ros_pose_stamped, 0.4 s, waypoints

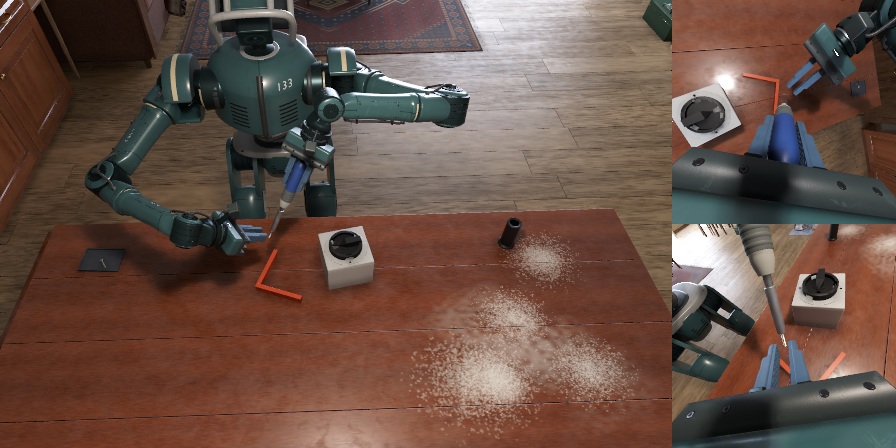R 418 -24 178, -41 67 -62, 86 52 0, 14. L 362 72 298, 25 -43 -87, -48 -84 28, 29. Base. Camera 1188 124 1121, -64 4 -77, 7 100 -1
right_pose: {position: {x: 0.4179, y: -0.0235, z: 0.1779}, orientation: {x: -0.442, y: -0.784, z: -0.213, w: 0.381}}
right_gripper: {position: 0.0138}
left_pose: {position: {x: 0.3618, y: 0.0724, z: 0.2979}, orientation: {x: 0.942, y: -0.217, z: 0.176, w: 0.188}}
left_gripper: {position: 0.0292}
base: {forward: 0.0000, left: 0.0000, turn_left: 0.000}

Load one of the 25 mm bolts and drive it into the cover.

right_pose: {position: {x: 0.4178, y: -0.0236, z: 0.1780}, orientation: {x: -0.442, y: -0.784, z: -0.213, w: 0.381}}
left_pose: {position: {x: 0.3616, y: 0.0723, z: 0.2987}, orientation: {x: 0.941, y: -0.217, z: 0.177, w: 0.188}}
left_gripper: {position: 0.0005}
base: {forward: -0.0047, left: 0.0599, turn_left: 0.004}
